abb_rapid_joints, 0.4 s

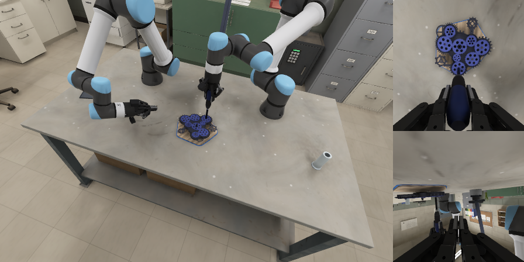R joints -12 29 107 63 57 13, 419 -225 95, -68 69 -24, -72 -69 7, 2. L joints 37 -5 117 113 90 17, 325 56 199, 0 0 -100, -34 -94 0, 30. Camera 1088 195 796, -65 -16 -75, -32 95 7
T_ROB_R: MoveAbsJ [-11.7,29.5,107.2,63.0,57.1,13.4], vmax, fine, tool0;
T_ROB_R: g_MoveTo 1.8;
T_ROB_L: MoveAbsJ [36.7,-4.6,116.9,112.7,90.2,16.6], vmax, fine, tool0;
T_ROB_L: g_MoveTo 29.7;

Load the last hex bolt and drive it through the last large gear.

T_ROB_R: MoveAbsJ [-7.8,31.4,107.7,61.7,53.4,7.6], vmax, fine, tool0;
T_ROB_R: g_MoveTo 0.0;
T_ROB_L: MoveAbsJ [36.6,-4.6,117.5,113.6,90.0,16.5], vmax, fine, tool0;
T_ROB_L: g_MoveTo 20.0;
